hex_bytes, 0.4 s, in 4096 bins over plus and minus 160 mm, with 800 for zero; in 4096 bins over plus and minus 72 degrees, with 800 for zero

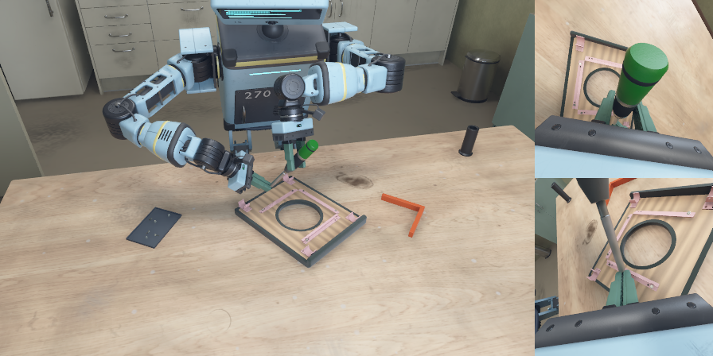R -12 782 997, 74 65 14, -8 30 -95, 2. L 71 673 951, 10 89 -44, -75 -22 -62, 31. Base. Camera 876, -1 60 80, 100 1 0

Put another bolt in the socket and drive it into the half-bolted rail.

800800800800800800FF68058158106777F9901FFF800800800
